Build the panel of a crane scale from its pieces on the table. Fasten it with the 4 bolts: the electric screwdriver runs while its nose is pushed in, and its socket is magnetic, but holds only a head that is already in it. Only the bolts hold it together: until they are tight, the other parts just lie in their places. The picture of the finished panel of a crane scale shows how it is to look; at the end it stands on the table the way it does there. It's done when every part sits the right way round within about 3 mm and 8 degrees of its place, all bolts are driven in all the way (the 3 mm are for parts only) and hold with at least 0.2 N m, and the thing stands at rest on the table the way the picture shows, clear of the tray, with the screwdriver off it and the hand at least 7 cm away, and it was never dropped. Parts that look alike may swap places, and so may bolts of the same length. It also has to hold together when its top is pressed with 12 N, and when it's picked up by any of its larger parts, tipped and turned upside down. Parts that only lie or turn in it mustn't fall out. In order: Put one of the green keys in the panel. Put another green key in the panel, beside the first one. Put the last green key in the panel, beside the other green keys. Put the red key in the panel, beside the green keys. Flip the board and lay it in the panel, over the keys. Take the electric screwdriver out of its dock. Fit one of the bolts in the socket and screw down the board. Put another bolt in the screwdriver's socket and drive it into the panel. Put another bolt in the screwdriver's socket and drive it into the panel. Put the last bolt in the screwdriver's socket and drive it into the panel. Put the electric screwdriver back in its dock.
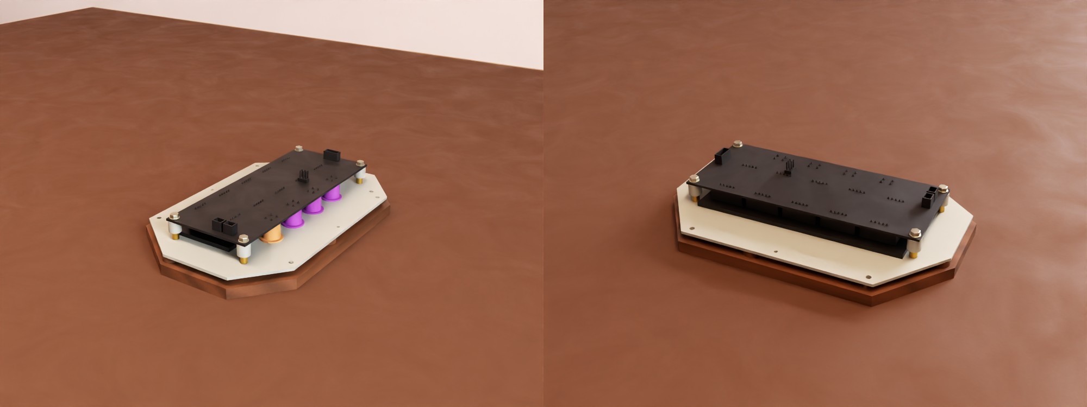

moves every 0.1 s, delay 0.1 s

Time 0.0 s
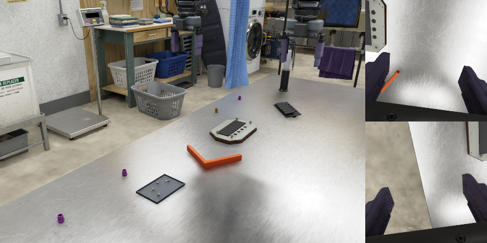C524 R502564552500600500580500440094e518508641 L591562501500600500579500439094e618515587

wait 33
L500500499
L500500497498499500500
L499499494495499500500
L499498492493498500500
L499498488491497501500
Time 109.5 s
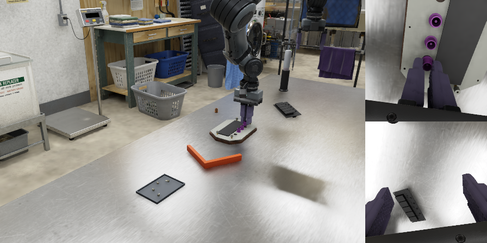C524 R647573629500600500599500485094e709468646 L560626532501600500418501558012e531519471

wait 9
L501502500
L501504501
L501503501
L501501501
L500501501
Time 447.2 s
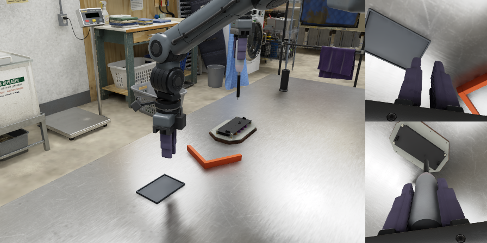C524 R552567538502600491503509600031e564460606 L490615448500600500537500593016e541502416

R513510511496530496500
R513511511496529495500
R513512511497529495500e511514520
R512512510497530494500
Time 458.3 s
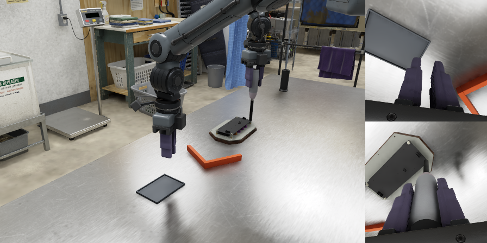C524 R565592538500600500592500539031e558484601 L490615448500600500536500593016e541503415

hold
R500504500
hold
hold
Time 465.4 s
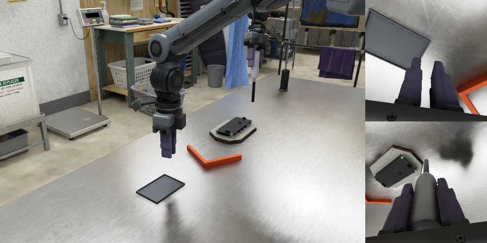C524 R574580576495594466588520543031e622485651 L490615447500600500536500593016e541503415

R520487546504495501500
R521487546503495501500e555504500
R522488546503495501500
R522488546503495501500
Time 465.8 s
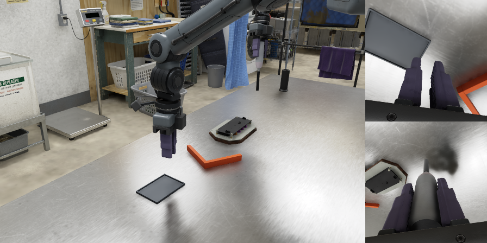C524 R583574596496596471584519551031e647487652 L489615448500600500536500593016e541502416

R523489546504495500500
R524489546504494500500e538501490
R524489546504494501500e534492489
R526490546504494501500e531484489
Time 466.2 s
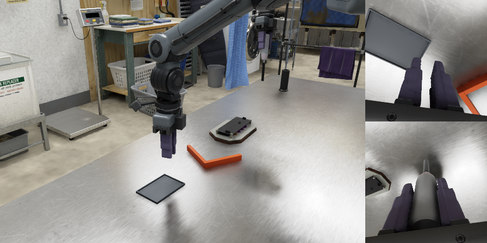C524 R594568619497597476578517560031e665488647 L490614447500600500536500593016e541502416

R525490546504494501500e526478489 Le500501499
R526490545504494500500e522476489
R527487544504494500500e519473489
R526488544504494501500e515468489
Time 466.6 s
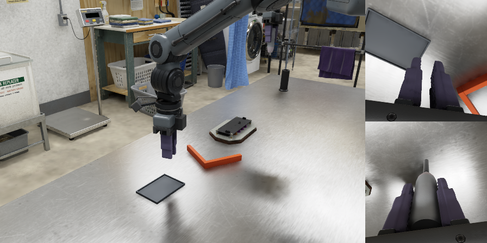C524 R605564636498598481573515567031e676477642 L490615447500600499536500593016e541502416

R526492544504493501500e510464489
R528494543505492500500e505466489
R529492544505492500500
R531493543505492500500
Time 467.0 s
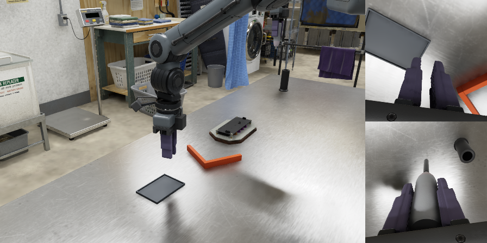C524 R617561656499599487565511576031e679464638 L490615447500600500536500593016e541502416

R535496540506490500500
R536502528507489500500
R530509508507488500500
R519514491506490499500
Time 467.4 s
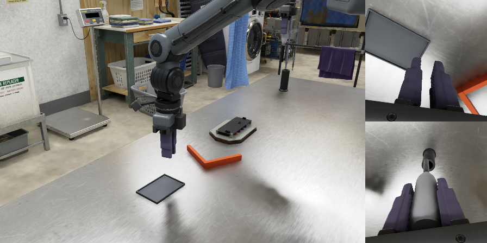C524 R631562668500600496551503586031e684458632 L490615448500600500536500593016e541502416

R507514482504494500500
R500509483501497500500
R500504491
hold
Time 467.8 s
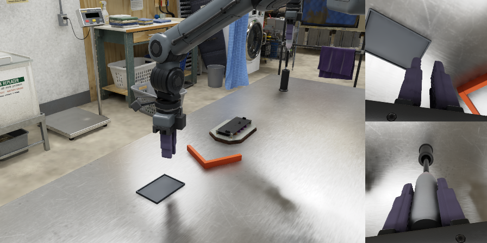C524 R633567661501600500546500589031e687458630 L490615447500600500536500593016e541502416

R500499500500500500500
hold
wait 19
R500505501
R499517501501500500500e497509506
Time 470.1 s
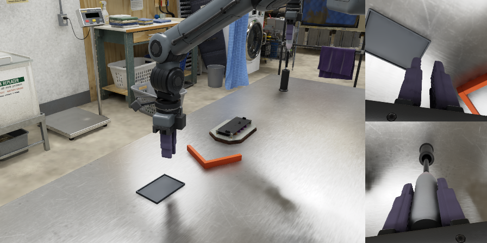C524 R633567661501600500546500589031e686458631 L490615447500600500536500593016e541502416

R499528501
R498534500
R499536500
R501534499
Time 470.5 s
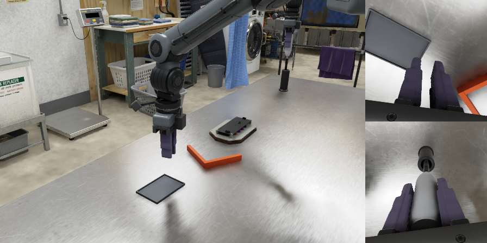C524 R632582662501600501546499589031e682464636 L490615447500600500536500593016e541502416

R501530499e491514510
R501524500
R499518500
R500513501
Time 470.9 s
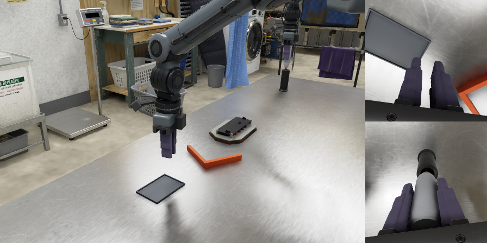C524 R633594661501600501546499589031e678469640 L490615447500600500536500593016e541502416

R500508501
R500503500
hold
hold
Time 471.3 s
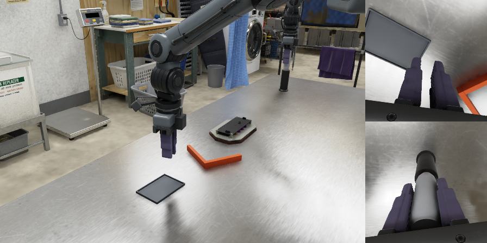C524 R633596661501600501546499589031e677470641 L490615447500600500536500593016e541502416

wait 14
R499500500500500500519
hold
hold
hold
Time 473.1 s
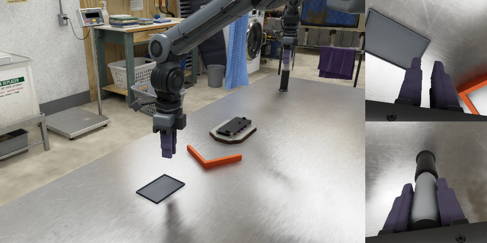C524 R633596661502600501546499589031e676470641 L490615447500600500536500593016e541502416

hold
R500500500
R501499500
R500489500
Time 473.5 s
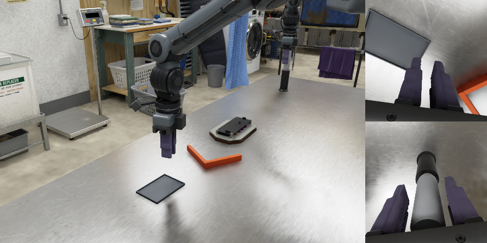C524 R632596661501600501546499589050e676470641 L490615447500600500536500593016e541502416

R500478500
R500472500e514490489
R500470500
R499468501
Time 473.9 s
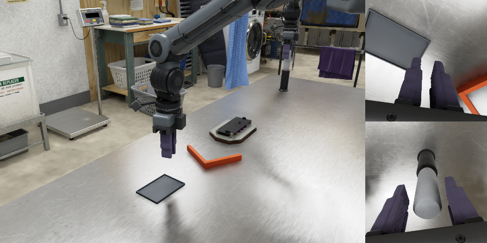C524 R632585661501600501546499589050e682466637 L490615448500600500536500593016e541502416

R496470503
R485488512
R473509522
R467523525500500501500e469524524
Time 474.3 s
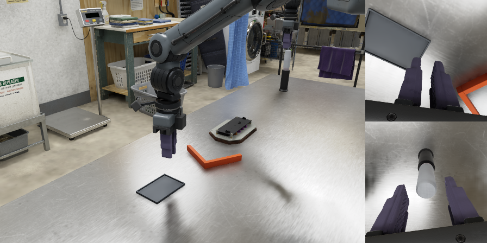C524 R626579667501600501546499589050e678465639 L490615447500600500536500593016e541502416

R468529524
R471530522
R474527522
R479521518
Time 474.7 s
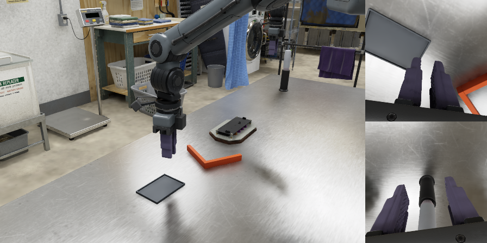C524 R614590675500600500546500589050e663476648 L490615447500600500536500593016e541502416

R484515512
R492508506
R497502502
hold
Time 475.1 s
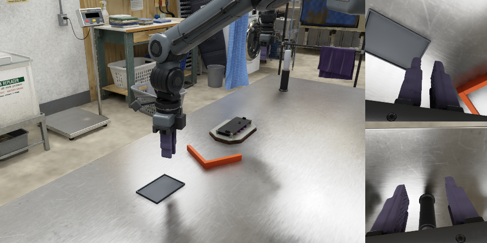C524 R608596680500600501546499589050e657479649 L490615447500600500536500593016e541502416

hold
hold
hold
hold
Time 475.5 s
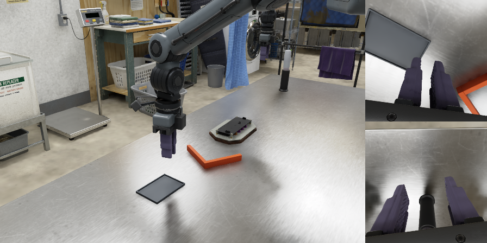C524 R608596680500600501546499589050e657479649 L490615448500600500536500593016e541502416

hold
hold
hold
hold
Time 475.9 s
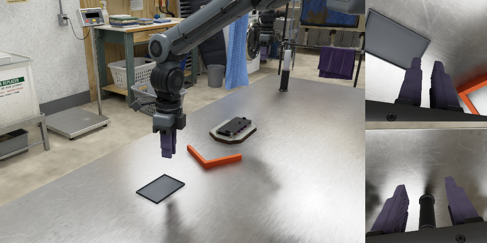C524 R608596680500600501546499589050e657479649 L490615448500600500536500593016e541502416

done
